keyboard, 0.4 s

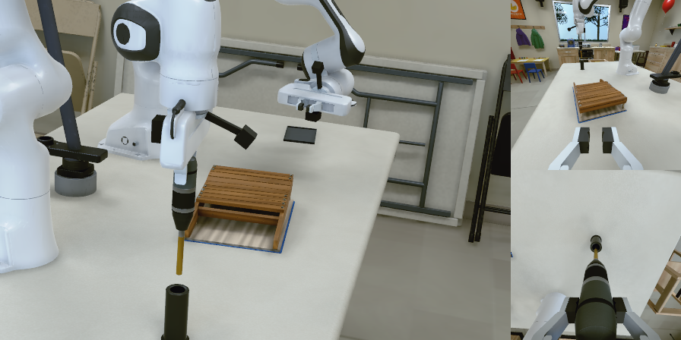R -77 441 1197, 0 100 0, -14 0 -99, 37. L 175 557 2056, -44 7 -90, -90 0 44, 14. Camera 751, 3 34 94, 100 -8 0

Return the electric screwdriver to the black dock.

R> f31 x35
